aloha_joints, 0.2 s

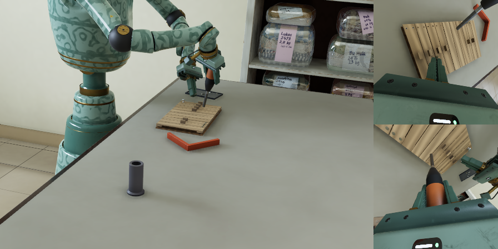R joints 52 26 -48 77 99 -92 4, 540 -109 174, 7 50 -86, -84 49 22, 37. L joints 47 30 -83 95 47 -45 -120, 439 9 68, 35 -54 -77, -50 -80 33, 2. Torso joints 399. Base. Camera 902 -1881 643, -23 91 -34, 96 27 6
[0.815, 0.516, -1.448, 1.666, 0.815, -0.782, -2.087, 0.01, 0.903, 0.447, -0.840, 1.344, 1.724, -1.611, 0.064, 0.34, 0.399, 0.000, 0.000, 0.000]

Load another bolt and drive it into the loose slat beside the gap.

[0.760, 0.596, -1.426, 1.769, 0.669, -0.840, -2.023, 0.00, 0.961, 0.324, -0.865, 1.201, 1.838, -1.659, 0.130, 0.00, 0.399, 0.000, 0.000, 0.000]
